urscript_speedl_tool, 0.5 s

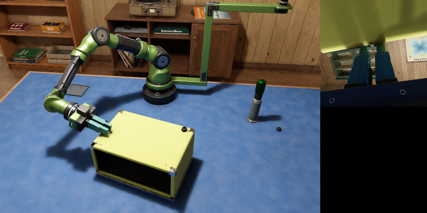R -199 647 715, 89 28 -35, 36 0 93, 12. Camera 814, -1 61 79, 100 1 0

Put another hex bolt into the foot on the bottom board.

speedl(in_tool([0.010, -0.001, -0.002, 0.00, -0.30, -0.02]), a=5)
rq_move(222)
